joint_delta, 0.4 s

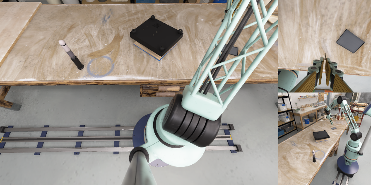R joints 52 38 88 -16 75 -19, 408 -626 204, -43 11 -90, -41 -91 8, 6. Torso joints 6. Base. Head -26 65. Camera 35 183 653, 38 -18 -91, -44 -90 0

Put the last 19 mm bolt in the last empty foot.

R378508516426583479501 B500500500
